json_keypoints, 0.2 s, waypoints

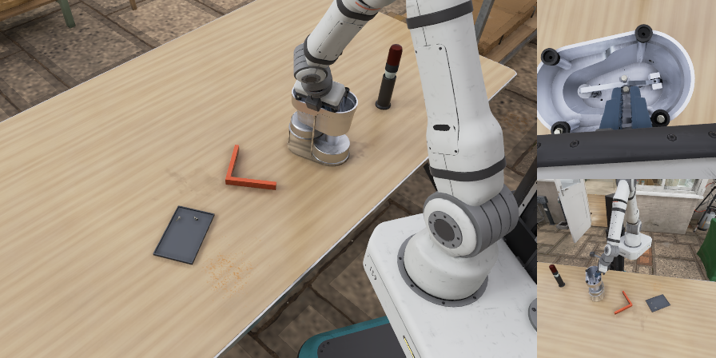R 112 -489 925, -37 -34 -87, -69 73 0, 9. Base. Camera 508 372 1679, -19 -65 -74, -96 27 1
{"arm": {"points": [155.5, -447.7, 1028.7, 121.6, -499.3, 924.8, 101.6, -478.1, 924.9]}, "base": [0.0, 0.0, 0.000]}

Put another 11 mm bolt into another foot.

{"arm": {"points": [155.6, -447.7, 1028.7, 121.7, -499.4, 924.8, 101.4, -477.9, 924.9]}}
